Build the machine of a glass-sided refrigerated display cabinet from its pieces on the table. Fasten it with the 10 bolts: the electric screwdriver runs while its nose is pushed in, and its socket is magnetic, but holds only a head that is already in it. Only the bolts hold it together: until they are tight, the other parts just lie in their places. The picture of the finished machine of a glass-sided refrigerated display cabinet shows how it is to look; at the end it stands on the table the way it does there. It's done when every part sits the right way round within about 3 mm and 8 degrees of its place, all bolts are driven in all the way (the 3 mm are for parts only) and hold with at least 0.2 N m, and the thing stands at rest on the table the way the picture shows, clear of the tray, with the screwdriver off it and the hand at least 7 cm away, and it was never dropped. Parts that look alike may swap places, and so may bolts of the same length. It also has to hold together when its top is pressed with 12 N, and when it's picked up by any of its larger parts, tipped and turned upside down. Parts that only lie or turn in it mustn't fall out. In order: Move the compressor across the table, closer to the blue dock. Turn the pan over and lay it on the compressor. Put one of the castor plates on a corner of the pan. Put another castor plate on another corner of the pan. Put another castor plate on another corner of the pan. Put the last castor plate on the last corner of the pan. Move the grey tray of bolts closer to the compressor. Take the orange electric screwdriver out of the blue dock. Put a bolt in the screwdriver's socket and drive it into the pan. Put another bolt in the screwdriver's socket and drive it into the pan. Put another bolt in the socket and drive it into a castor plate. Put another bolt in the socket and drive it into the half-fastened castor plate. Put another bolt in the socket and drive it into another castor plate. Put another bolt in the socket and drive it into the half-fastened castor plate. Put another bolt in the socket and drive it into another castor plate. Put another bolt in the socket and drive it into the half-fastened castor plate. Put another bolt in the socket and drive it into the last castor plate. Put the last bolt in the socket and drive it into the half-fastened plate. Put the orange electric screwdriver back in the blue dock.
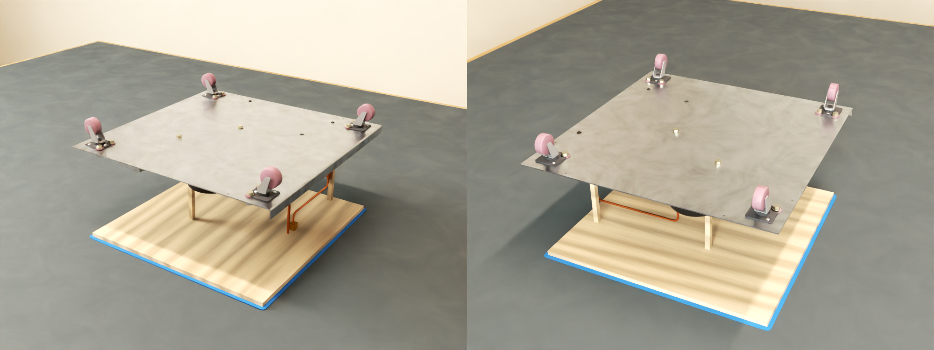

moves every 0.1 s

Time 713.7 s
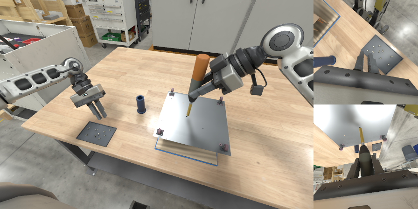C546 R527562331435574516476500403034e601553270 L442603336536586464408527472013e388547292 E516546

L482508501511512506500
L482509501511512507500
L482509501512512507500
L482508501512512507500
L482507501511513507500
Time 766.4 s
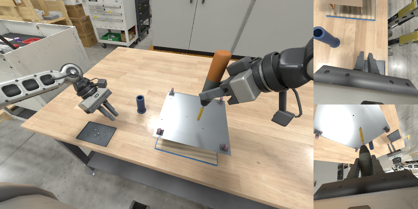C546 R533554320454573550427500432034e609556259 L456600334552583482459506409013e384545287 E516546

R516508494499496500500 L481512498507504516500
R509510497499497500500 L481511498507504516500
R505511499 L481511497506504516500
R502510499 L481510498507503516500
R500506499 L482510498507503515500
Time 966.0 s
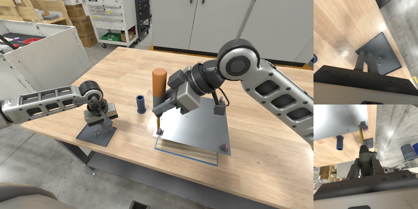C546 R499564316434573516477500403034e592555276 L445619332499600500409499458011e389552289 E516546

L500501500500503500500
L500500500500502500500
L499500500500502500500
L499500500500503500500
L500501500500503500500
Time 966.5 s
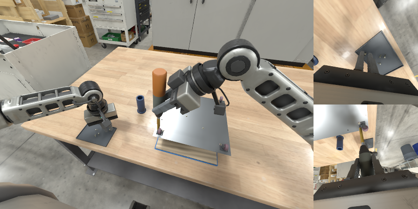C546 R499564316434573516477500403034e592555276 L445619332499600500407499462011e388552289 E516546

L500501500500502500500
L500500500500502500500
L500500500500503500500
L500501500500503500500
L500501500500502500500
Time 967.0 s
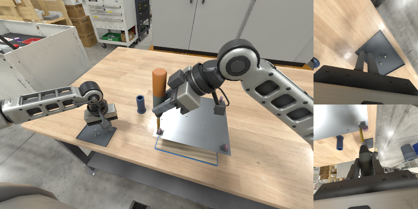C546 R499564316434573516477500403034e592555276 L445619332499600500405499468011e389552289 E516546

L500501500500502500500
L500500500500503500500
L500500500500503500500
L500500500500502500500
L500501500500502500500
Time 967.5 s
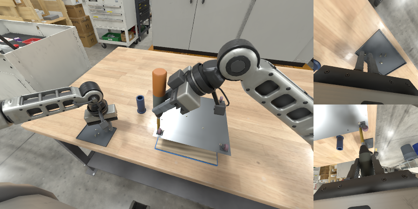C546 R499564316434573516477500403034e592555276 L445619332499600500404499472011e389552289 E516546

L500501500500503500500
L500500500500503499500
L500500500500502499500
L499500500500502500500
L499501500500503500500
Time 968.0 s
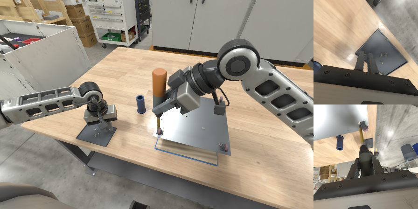C546 R499564316434573516477500403034e592555276 L445620332500600500403500477011e388552289 E516546

L500501500500503500500
L500501500500502500500
L500501500500502500500
L500503500
L500504500
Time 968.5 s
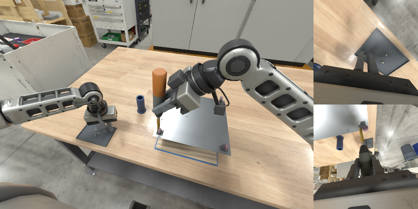C546 R499564316434573516477500403034e592555276 L445621332500600500402500481011e388552289 E516546

L500504500
L500503500
L500503500
L501504500
R500499500 L500500500
hold
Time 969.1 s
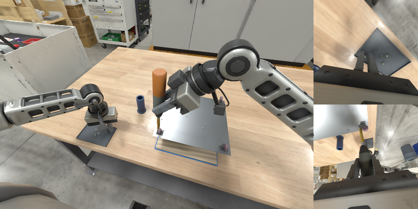C546 R499564316434573516477500403034e592555276 L445622332500600500402500480011e389553289 E516546

hold
hold
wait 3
L501500500500500500497
hold
L500499500500501500497
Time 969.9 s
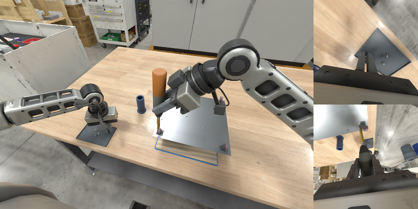C546 R499564316434573516477500403034e592555276 L445622332500600500402500481006e389553289 E516546

hold
hold
L500500500500500500505
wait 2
L500500500500498500500
L500500500500492500500
L500500499500487500500
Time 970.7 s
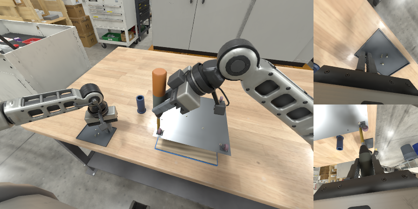C546 R499564316434573516477500403034e592555276 L445622332500600500403500476006e389553289 E516546

L500500499500485500500
L500500499500484500500
L500500499500483500500
L499500499500483500500
L499500500500483500500
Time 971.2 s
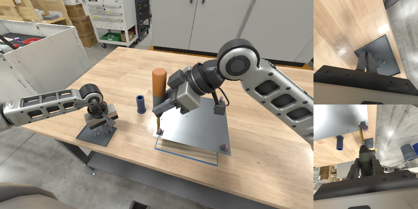C546 R499564316434573516477500403034e592555276 L445622332500600500415500448006e389553288 E516546

L500500500500484500500
L500500500500484500500
L500500499500483500500
L500500499500483500500
L500500499500484500500
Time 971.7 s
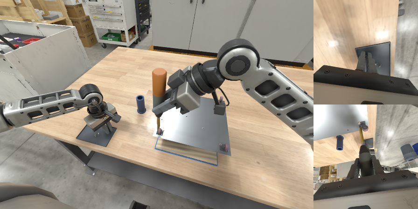C546 R499564316434573516477500403034e592555276 L445622331500600500438500421006e389554288 E516546

L500500500500485500500
L500500500500487500514
L499500500500492500505
hold
hold
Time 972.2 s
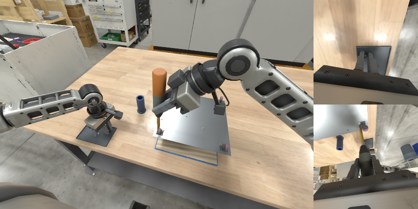C546 R499564316434573516477500403034e592555276 L445622331500600500452500413011e388554288 E516546

hold
hold
L500500500500499500500
L497500501500496500500
L493499503500493500500
L491499503500492500500
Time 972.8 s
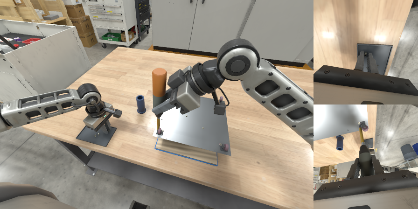C546 R499564316434573516477500403034e592555276 L443622332500600500457500410011e388554287 E516546

L493500502500492500500
L496500501
hold
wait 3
L500501500
hold
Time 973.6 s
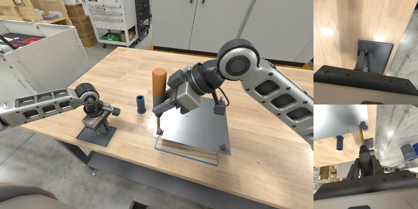C546 R499564316434573516477500403034e592555276 L441622333500600500463500407011e387553287 E516546

L500502500
hold
L500500500
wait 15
L500500500500500500503
R500500500 L501500500
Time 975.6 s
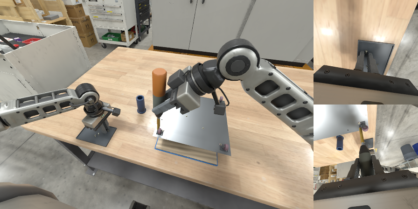C546 R499564316434573516477500403034e592555276 L441622333500600500463500407014e387553287 E516546

R501501499 L502500500500500500495
R501502499
R501503500 L500500501500500500497
R500504500
R500504500 L500500500500500500497
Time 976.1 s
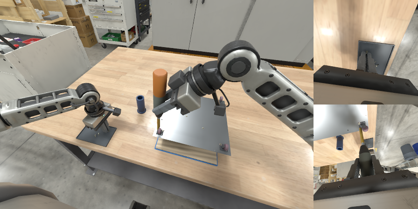C546 R499564316433573516477500403034e592556276 L442622333500600500463500407003e388553287 E516546

R500504500
hold
hold
hold
R500504500 L500500500500500500505
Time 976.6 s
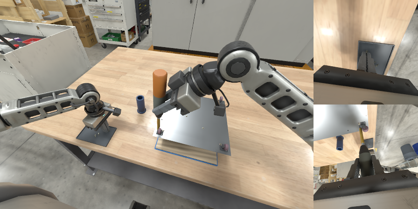C546 R499564316433573516477500403034e592556276 L442622333500600500463500407001e388553287 E516546

hold
hold
hold
hold
R501504500 L500498500
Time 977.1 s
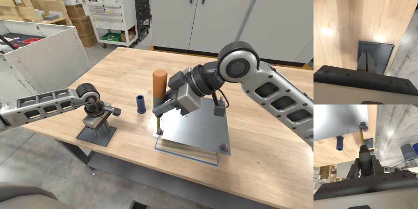C546 R499564316433573516477500403034e592556276 L442622333500600500463500407002e388553287 E516546

L500495500
L500491501
R500504500 L500488500
L500487500
L500489500
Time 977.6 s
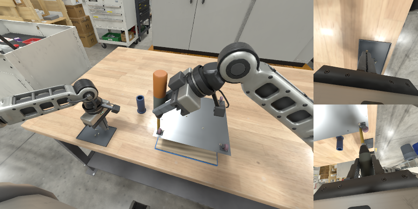C546 R499565316433573516477500403034e592556276 L442617333500600500463500407002e387551287 E516546

L500493500
L500497500
R500504500
hold
hold
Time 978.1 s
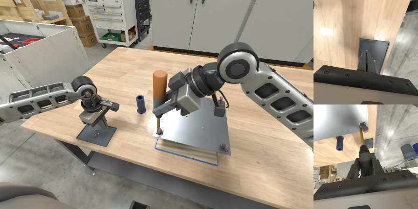C546 R499565316433573516477500403034e592556276 L442615333500600500463500407002e386551287 E516546

hold
hold
hold
hold
R500504500
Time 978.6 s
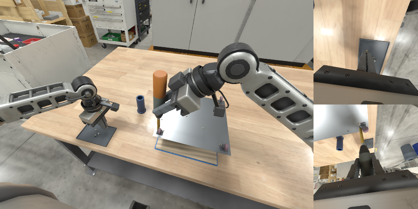C546 R499565316433573516477500403034e592556275 L441615333500600500463500407002e386551287 E516546

hold
hold
R500504500
hold
R500504500
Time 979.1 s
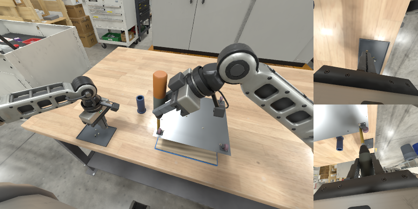C546 R499565316433573516477500403034e592557275 L442615333500600500463500407002e386551287 E516546

hold
hold
hold
hold
hold
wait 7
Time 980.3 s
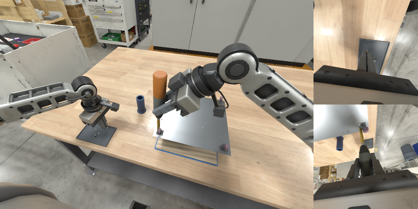C546 R499565316433573516477500403034e592557275 L442615333500600500463500407002e386551287 E516546

L500500501500500500490
R500498501 L502499501499499498500
R499492502 L506497501499499496500
R495485507500498499500 L509495501498499493500
R489476513501497500500 L512493500497499490500
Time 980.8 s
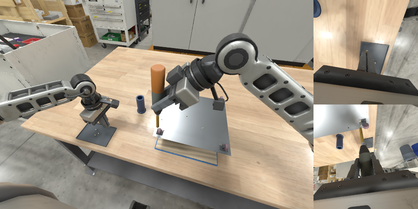C546 R498562318434574515478500402034e590554278 L444613333506600498464501407001e386550287 E516546

R483475521501495501500 L515492501496499487500
R479476527500494501500 L519490502495499485500
R483482522500495500500 L521488501495499483500
R490489512501497500500 L521487501495499483500
R494493508 L521487502495498483500
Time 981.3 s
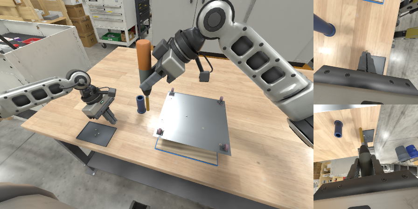C546 R489552328433573509487500401034e579546287 L455607334537592489467502406001e386550287 E516546

R495493508500499501500 L521487502494498483500
R494493508500498500500 L520487502494499483500
R494493507500498500500 L521487502495499483500
R495494507 L521486502495498483500
R495495507500499500500 L520485502495498483500
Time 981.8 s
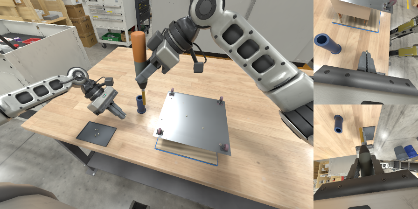C546 R486549333432573507489500401034e574542289 L467599335565574482470502404001e388554287 E516546

R496495506501498500500 L520485502495498483500
R496496504 L519485502495498483500
R497497504500499501500 L519485502495499483500
R497497504 L519485503494499483500
R497497504500499500500 L519485503494499483500
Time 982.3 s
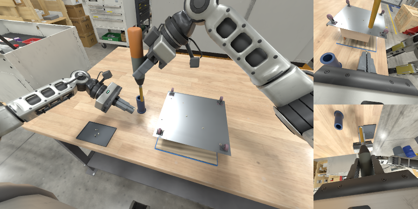C546 R484547335432573505492500400034e570541291 L477591337585547477474501404001e392561287 E516546

R497497504500499500500 L518486502495498484500
R498498504 L515488501496498486500
R498499503 L512490501497499489500
R499501501 L509492501498499492500
R500502500 L507495501498499494500
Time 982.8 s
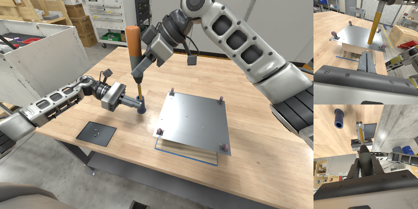C546 R483547337432573505493500400034e568540291 L484585337594526477476500403001e397567287 E516546

R500502500 L503497501
R500502501500499500500 L501499500
R500503501
R500502500
R500501500
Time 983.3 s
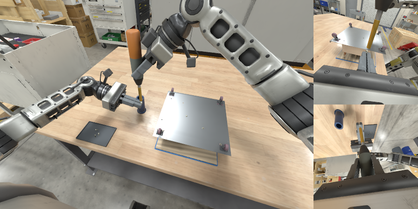C546 R483549337432573504494500400034e568540291 L485585337594525477477500403001e397568287 E516546

hold
R500499500
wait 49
R500501500
R500504500
R500505500
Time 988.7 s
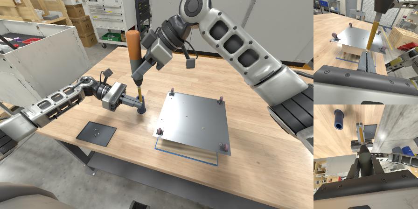C546 R483550337432573504494500400034e568541291 L485585337594525477477500403001e397568287 E516546

R501504500
R501503500
R500503500
R500502500
R500499500
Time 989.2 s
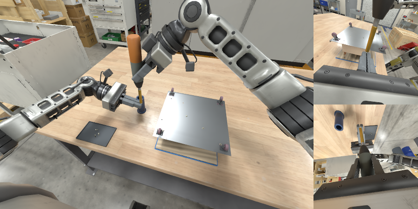C546 R483552338432573504494500400034e568542291 L485585337594525477477500403001e397568287 E516546

hold
hold
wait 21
R501500500500502500500
R501500500500505500500
R501500500500510500500
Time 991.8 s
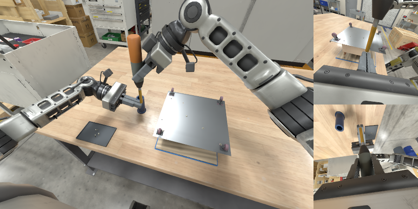C546 R483552338432573507490500400034e569543290 L485585337594525477477500403001e397568287 E516546

R501500501500514500500
R501499501500517500500
R501499501500518500500
R501499501500517500500
R501499501500517500500
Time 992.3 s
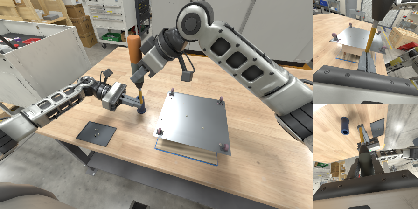C546 R483552338437573527460500408034e573544289 L485585337594525477477500403001e397568287 E516546

R501498501500518500500
R501498500500518500500
R501499500500518500500
R501499501500518499500
R500499501500518500500
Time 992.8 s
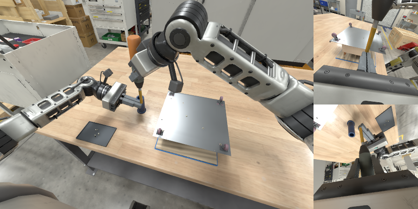C546 R483552339450573547432500427034e572543290 L485585337594525477477500403001e397568287 E516546

R501499500500518500500
R501499500500518500500
R501499500500518500500
R501499500500517500500
R501499500500517500500
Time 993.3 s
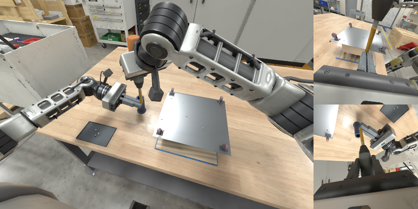C546 R484553339469573561411500454034e565541292 L485585337594525477477500403001e397568287 E516546

R501499500500515500500e487493503
R501499500500512500500
R501499500500507500500
R500500500500503500500
hold
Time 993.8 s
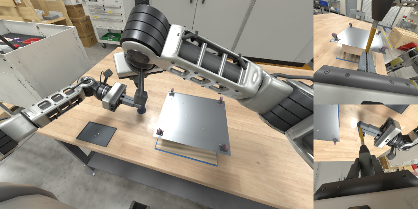C546 R484553339481573565404500472034e561539292 L485585337594525477477500403001e397568287 E516546

hold
hold
hold
hold
hold
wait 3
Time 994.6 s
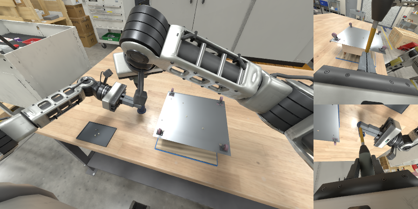C546 R484553339481573565404500472034e561539292 L485585337594525477477500403001e397568287 E516546

hold
hold
hold
hold
hold
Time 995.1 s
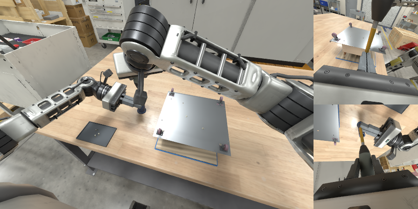C546 R484553339481573565404500472034e561539292 L485585337594525477477500403001e397568287 E516546

hold
hold
hold
hold
hold
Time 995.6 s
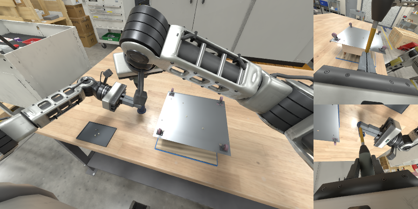C546 R484553339481573565404500472034e561539292 L485585337594525477477500403001e397568287 E516546

hold
hold
hold
hold
hold
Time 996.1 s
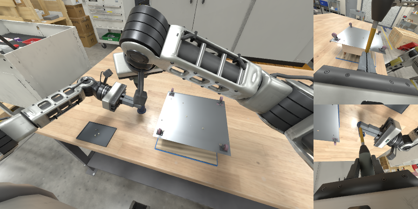C546 R484553339481573565404500472034e561539292 L485585337594525477477500403001e397568287 E516546

hold
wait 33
L500500500500500500514
L500500500500500500507
L500500500500500500503
hold
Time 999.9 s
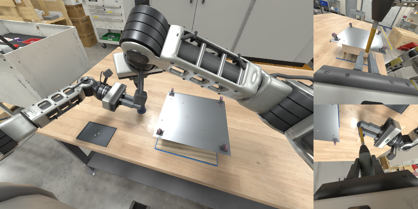C546 R484553339481573565404500472034e561539292 L485585337594525477477500403013e397568287 E516546

hold
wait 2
R501494499 L496500500
R502488500 L490499502
R511487501 L484500503499498502500
R522490502 L480502503497495505500
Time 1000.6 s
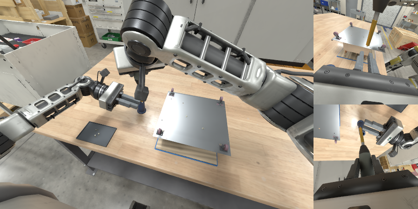C546 R485550339481573565404500472034e562538293 L482585338594525478477500403013e396567286 E516546

R534495503 L481504501495492508500
R543500505 L485507499494490509500
R548503506 L488509499494489510500
R549503505e541505485 L489510499493488511500
R549504505 L488510498493488512500
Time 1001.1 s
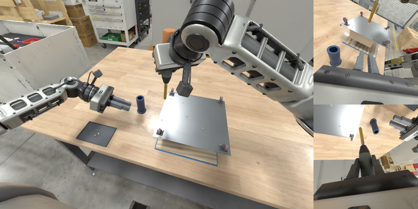C546 R509550342481573565404500472034e582541287 L472589338591541493498486401013e386558281 E516546

R549503505 L487509498493488512500
R549503505 L487508498493488511500
R548503505 L486509498493488511500
R548503506 L486509498493488511500
R548504506 L486510498493488511500
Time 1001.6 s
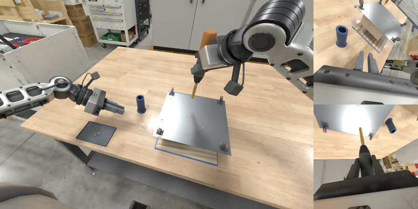C546 R533551345481573565404500472034e600544274 L466593338581558505522476405013e379545277 E516546

R548503506 L486509498493488512500
R547503505e523498475 L486509497493488512500
R541504504 L486509497493487512500
R534505504 L486509497493488511500
R524507503 L486509497493488511500
